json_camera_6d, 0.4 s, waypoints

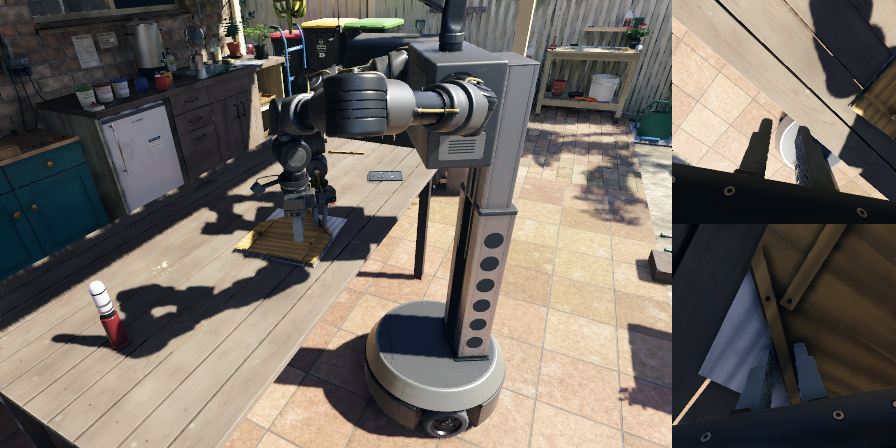R -55 -12 1453, 4 86 51, -91 24 -33, 22. L -90 21 1000, 4 85 52, -2 -52 86, 25. Base. Camera 767, -4 -86 -51
{"right": {"position": [-0.055, -0.012, 1.453], "rotation": [0.411, 0.451, -0.792, -0.911, 0.243, -0.334], "gripper": 0.022}, "left": {"position": [-0.090, 0.021, 1.000], "rotation": [-0.999, 0.042, 0.004, -0.019, -0.517, 0.856], "gripper": 0.025}, "base": [0.000, 0.000, 0.000]}

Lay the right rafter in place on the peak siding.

{"right": {"position": [-0.055, -0.020, 1.450], "rotation": [0.403, 0.456, -0.793, -0.914, 0.241, -0.326], "gripper": 0.022}, "left": {"position": [-0.090, 0.021, 0.999], "rotation": [-0.999, 0.042, 0.004, -0.019, -0.517, 0.855], "gripper": 0.025}, "base": [0.000, 0.000, 0.001]}
